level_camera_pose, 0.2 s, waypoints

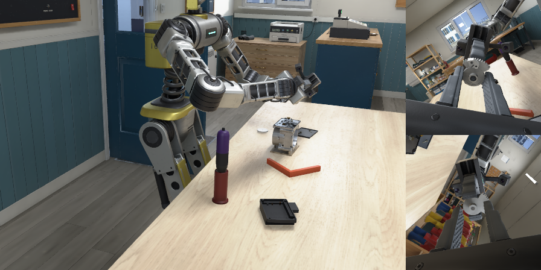R 351 319 1488, 46 15 88, -58 -70 42, 31. L 366 325 1516, -42 -17 -89, -69 70 19, 29. Base. Camera 1338, 1 33 95, 100 -3 0
R588580622546515588442430542031 L592581629458483411431570519029 B500500500

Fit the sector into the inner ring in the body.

R589580624546515587442431543031 L592581629458484410431569520019
